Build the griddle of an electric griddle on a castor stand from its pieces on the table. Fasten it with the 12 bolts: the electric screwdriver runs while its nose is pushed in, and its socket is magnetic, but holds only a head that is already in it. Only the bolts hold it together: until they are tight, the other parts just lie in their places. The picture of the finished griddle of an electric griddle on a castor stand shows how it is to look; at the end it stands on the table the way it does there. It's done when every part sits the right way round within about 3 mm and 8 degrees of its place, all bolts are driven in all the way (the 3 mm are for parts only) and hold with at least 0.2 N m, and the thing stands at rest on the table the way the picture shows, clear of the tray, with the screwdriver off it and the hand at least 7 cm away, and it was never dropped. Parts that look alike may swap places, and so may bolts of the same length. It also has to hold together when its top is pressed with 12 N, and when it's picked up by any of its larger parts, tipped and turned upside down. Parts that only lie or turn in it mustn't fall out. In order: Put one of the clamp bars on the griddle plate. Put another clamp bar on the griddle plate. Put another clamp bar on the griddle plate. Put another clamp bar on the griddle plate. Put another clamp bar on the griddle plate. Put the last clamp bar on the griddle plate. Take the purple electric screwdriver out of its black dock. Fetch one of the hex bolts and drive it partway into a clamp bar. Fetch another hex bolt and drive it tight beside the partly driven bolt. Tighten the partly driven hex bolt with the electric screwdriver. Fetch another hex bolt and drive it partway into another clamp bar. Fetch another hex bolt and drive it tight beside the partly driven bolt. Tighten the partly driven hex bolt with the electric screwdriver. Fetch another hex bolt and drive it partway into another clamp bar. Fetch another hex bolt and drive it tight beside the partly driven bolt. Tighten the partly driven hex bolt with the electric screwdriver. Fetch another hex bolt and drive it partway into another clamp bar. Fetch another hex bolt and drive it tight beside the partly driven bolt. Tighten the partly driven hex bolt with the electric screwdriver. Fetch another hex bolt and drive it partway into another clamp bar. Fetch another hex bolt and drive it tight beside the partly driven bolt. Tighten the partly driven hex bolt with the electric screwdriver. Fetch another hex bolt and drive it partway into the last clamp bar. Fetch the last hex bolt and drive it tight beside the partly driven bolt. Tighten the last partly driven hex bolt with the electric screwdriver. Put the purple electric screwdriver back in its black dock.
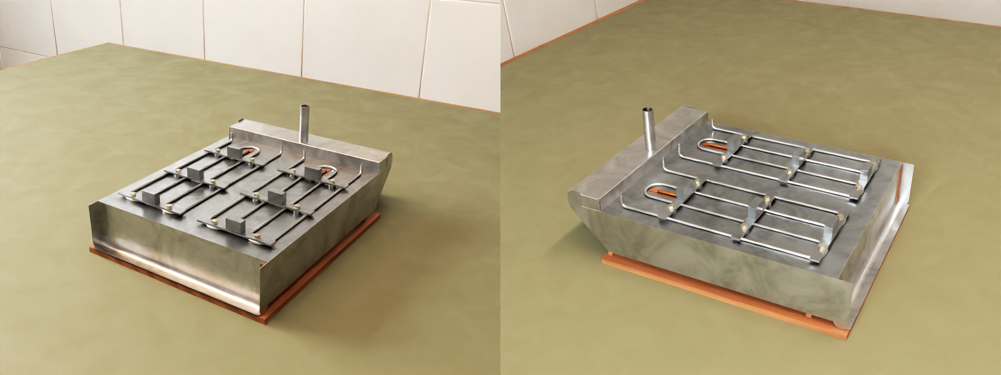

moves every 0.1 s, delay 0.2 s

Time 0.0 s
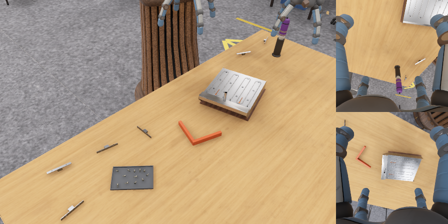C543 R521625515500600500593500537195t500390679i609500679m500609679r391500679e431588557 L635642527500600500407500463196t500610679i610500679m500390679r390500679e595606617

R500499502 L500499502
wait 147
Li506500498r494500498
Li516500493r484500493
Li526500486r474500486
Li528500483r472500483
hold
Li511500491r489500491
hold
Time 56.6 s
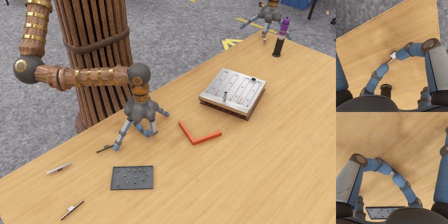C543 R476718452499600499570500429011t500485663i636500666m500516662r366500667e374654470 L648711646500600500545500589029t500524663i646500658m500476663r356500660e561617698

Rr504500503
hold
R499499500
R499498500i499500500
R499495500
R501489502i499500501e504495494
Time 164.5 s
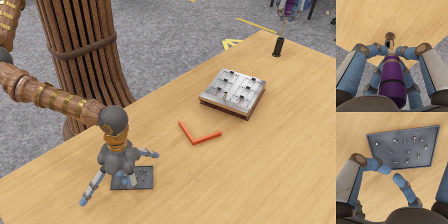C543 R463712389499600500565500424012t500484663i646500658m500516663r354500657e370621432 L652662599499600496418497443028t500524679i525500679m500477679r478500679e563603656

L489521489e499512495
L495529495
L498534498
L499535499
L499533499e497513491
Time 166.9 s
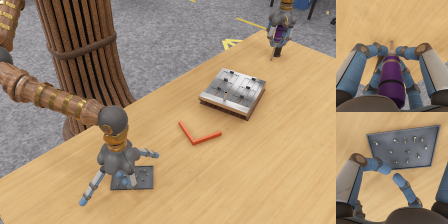C543 R463712389499600500565500424012t500484663i646500658m500516663r354500657e370621432 L645693590499600496418497443029t500524679i525500679m500476679r478500679e558619652

Li497500499
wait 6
Lm501501499
Lr502501499
Li498499499
hold
Lt500494497i490499496m500509497r509501496
L499500500t500487493i480500490m500519490r520500489
Lt500480488i470500482m500528483r530500481
Lt500480488i470500481m500528482r530500480
hold
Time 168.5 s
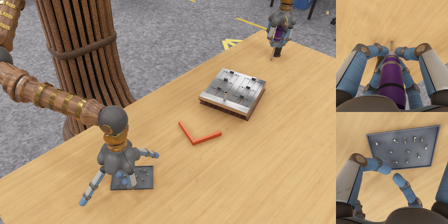C543 R463712389499600500565500424012t500484663i646500658m500516663r354500657e370621432 L645694590499600496418497443024t500522678i523500678m500479677r480500678e558619652

hold
hold
Li471499482
hold
hold
hold
hold
hold
hold
hold
hold
Lm501527483
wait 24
L499499500
L499496500
L499491500
L498484500e504492501
L498481500
L498483501
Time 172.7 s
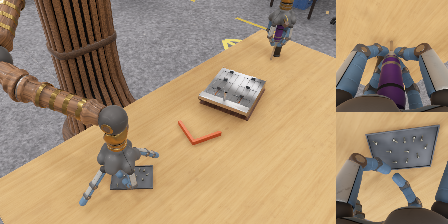C543 R464712389499600500565500424012t500484663i646500658m500516663r354500657e370621432 L645692590499600496418497443023t500521677i523500678m500479677r481500678e558619652

L498488500
Lr530499481
hold
hold
hold
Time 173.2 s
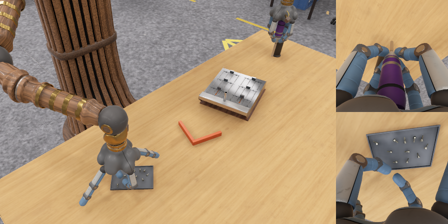C543 R463712389499600500565500424012t500484663i646500658m500516663r354500657e370622432 L645687590499600496418497443023t500521677i523500678m500479677r481500678e559617653

hold
Le500506492
L499497500e497516488
Le495521484
Le495521483
Le495520483
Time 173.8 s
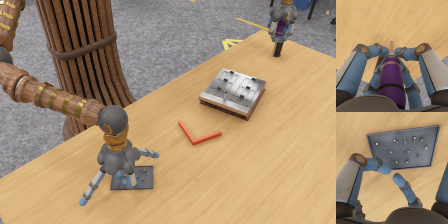C543 R463712390499600500565500424012t500484663i646500658m500516663r354500657e370621432 L645687590499600496418497443023t500521677i523500678m500479677r481500678e558620652

Li470499482e496519482
Le496517481
Le496516480
Lt500482489e496515479
Le496513479
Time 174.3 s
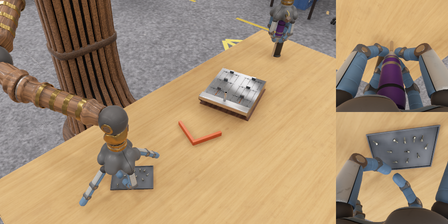C543 R463712389499600500565500424012t500484663i646500658m500516663r354500657e370622432 L645687590499600495418496443023t500521677i523500678m500479677r481500678e555631644

Le496512479
Le497511478
Le497510478
Le497508478
Le497507478
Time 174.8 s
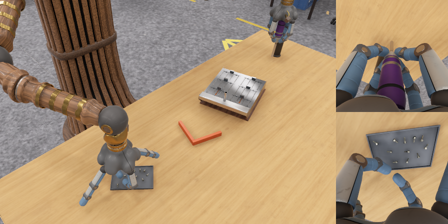C543 R463712389499600500565500424012t500484663i646500658m500516663r354500657e370622432 L645687590499600495418496443023t500521677i523500678m500479677r481500678e552640634

hold
hold
L499497501e501499495
hold
hold
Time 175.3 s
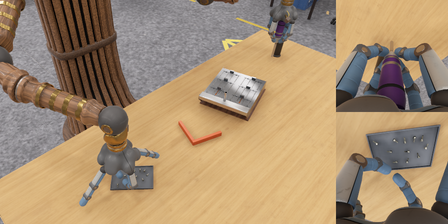C543 R463712389499600500565500424012t500484663i646500658m500516663r354500657e370621432 L645687590499600496418497443023t500521677i523500678m500479677r481500678e550643627

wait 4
Li470498481
hold
hold
hold
L499497500i470499481
Le504493507
Le506490515
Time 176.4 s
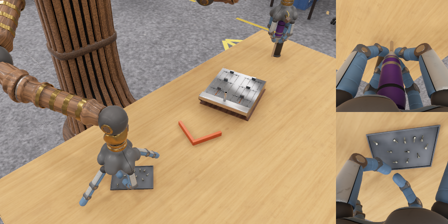C543 R463712389499600500565500424012t500484663i646500658m500516663r354500657e370621432 L645687590499600496418497443023t500521677i523500678m500479677r481500678e550644626

Le506488518
Le506487517
Le506486516
Le506485515
Le507484515
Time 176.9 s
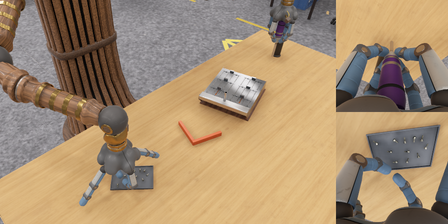C543 R463712389499600500565500424012t500484663i646500658m500516663r354500657e370621432 L645687590499600497418497443023t500521677i523500678m500479677r481500678e552640634

Le507483515
Le507483514
Le507481513
Le507480512
Le507479512
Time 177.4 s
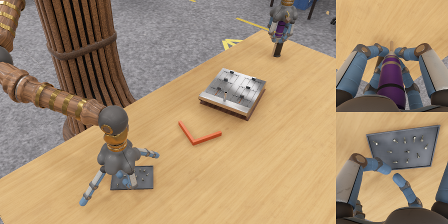C543 R463712389499600500565500424012t500484663i646500658m500516663r354500657e370621432 L645687590499600497418497443023t500521677i523500678m500479677r481500678e555632643

Le508479511
Le508478509
Le508477508
L496496499499500500500e506481507
L492494495498500500500
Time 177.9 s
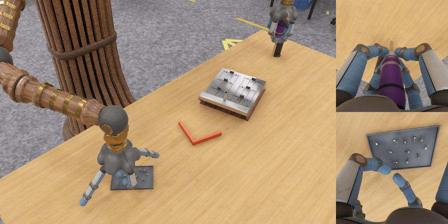C543 R463712389499600500565500424012t500484663i646500658m500516663r354500657e370622432 L645687590499600497418497443023t500521677i523500678m500479677r481500678e558621651

L485491489496500500500
L476488483494499500500e492508508
L469485478493499500500
L465483475493499500500
L462485474492499500500e489516508
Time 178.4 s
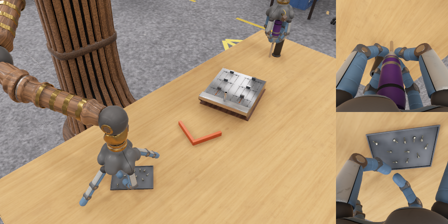C543 R463712389499600500565500424012t500484663i646500658m500516663r354500657e370621432 L637684584500600490418494442023t500521677i523500678m500479677r481500678e557619657

L461487474492499500500m502527483
L461489474492499501500e488517505
L461489473492499501500
L461490473492499501500
L462491474492499501500e488518499
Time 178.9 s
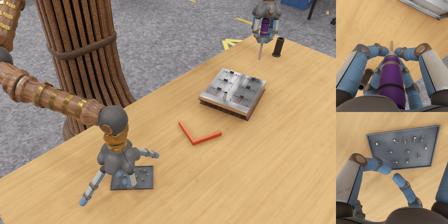C543 R463712389499600500565500424012t500484663i646500658m500516663r354500657e370621432 L617677570501597476420486442023t500521677i523500678m500479677r481500678e549628663

L463492475492499501500
L462493475492499500500e487518498
L462494474492499500500
L462495473492499501500t500482490
L461496473492499501500e487520492
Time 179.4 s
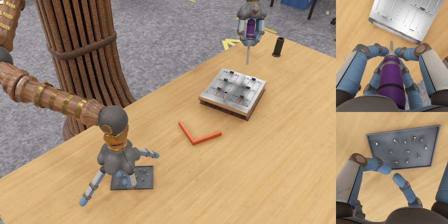C543 R463712389499600500565500424012t500484663i646500658m500516663r354500657e370621432 L596674555502593462421478443023t500521677i523500678m500479677r481500678e540639664

L462496473492500501500
L463496473492500500500
L463498473493499500500e484521488
L464498473493499501500
L466498475492499501500e484519488
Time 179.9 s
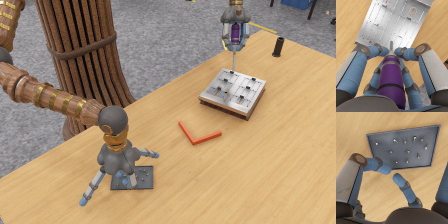C543 R463712389499600500565500424012t500484663i646500658m500516663r354500657e370621432 L576672539502586449422469445023t500521677i523500678m500479677r481500678e531651661

L466500476492499500500r529499481
L464502474493499500500
L463503473493500501500e478520485
L464504472492500501500e482514491
L464505473492499501500e481513493
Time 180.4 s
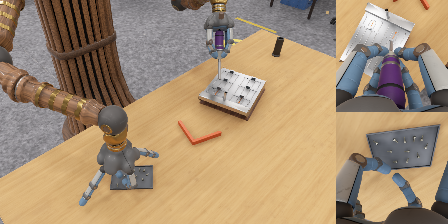C543 R463712389499600500565500424012t500484663i646500658m500516663r354500657e370622432 L557673524502579438424461448023t500521677i523499678m500479677r481500678e520663654

L463507475492499500500
L462507475492499500500e472518489
L462507474493499501500
L462508474493500501500e493503500
L463510474492500500500e513491510
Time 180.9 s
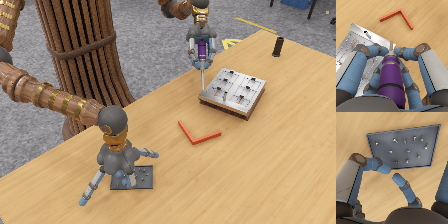C543 R463712389499600500565500424012t500484663i646500658m500516663r354500657e370621432 L537677509503568427425453453023t500521677i523499678m500479677r481500678e506673650

L464511475492499500500e520488510
L464512475492499501500e514493501
L463512475492500501500e504500494
L462513474492500501500e491508488
L462514473492500501500e492508485
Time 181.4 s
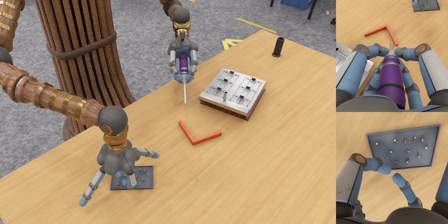C543 R463712389499600500565500424012t500484663i646500658m500516663r354500657e370621432 L517683493503557418426446459023t500521677i523499678m500479677r481500678e508671651

L463515473492500500500e489510484
L464516475493499500500
L466515477493499501500e483511484
L472512482494500501500e494505487
L481509489496500500500
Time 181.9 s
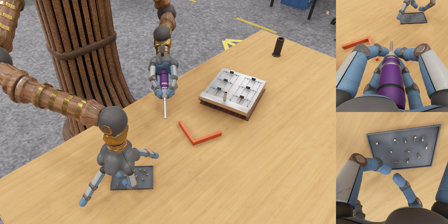C543 R463712389499600500565500424012t500484663i646500658m500516663r354500657e370622432 L496691478503545411427440467022t500521677i523499678m500479677r481500678e500677644

L490506495498500500500
hold
Lm502528483
hold
hold
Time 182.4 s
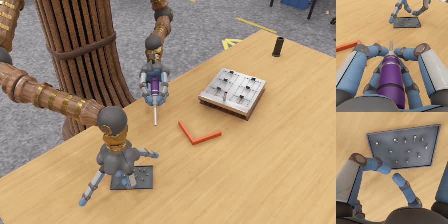C543 R463712389499600500565500424012t500484663i646500658m500516663r354500657e370621432 L489695473503540408428438470022t500521677i523499678m500479677r481500678e496679640

hold
Lt501483490i469499480
Lt501483490
Lt501483490
Lt501483490
Lt501483490
Lt501483490
Lt501483490r529498481
Lt501483490
Lt501483490
Lt501483490r529499481
Lt501483490
Lt501483490
Lt501483490m501528482
Lt501483490
Lt501483490
Lt501483490
Lt501483490m502528482
Lt501483490
Lt501483490
Lt501483490
Lt501483490
Lt501483490
Lt501483490
Lt501483490
Lt501483490
Lt501483490
Lt501483490
Lt501483490
Lt501483490
Lt501483490
Lt501483490
Lt501483490
Lt501483490
Lt501483490
Lt501483490
Lt501483490
Lt501483490
Lt501483490
Lt501483490
Lt501483490
Lt501483490
Lt501483490
Lt501483490
Lt501483490m501529482
Lt501483490
Lt501483490
Lt501483490
Lt501483490
Lt501484490
Lt501484490
Lt501483490
Lt501484490
Lt501484490
Lt501484490
Lt501484490
Lt501484490
Lt501484490
Lt501484490m502529481
Lt501484490
Lt501484490
Lt501484490
Lt501484491r528498482
Lt501484491
Lt501484490i469499479
Lt501484490
Lt501484490
Lt501484491
Lt501484491
Lt501484491
Lt501484490
Lt501484490
R500500502 Lt501484490
R501503503 Lt501484491
R502507503 Lt501484491
R503511504 Lt501484491
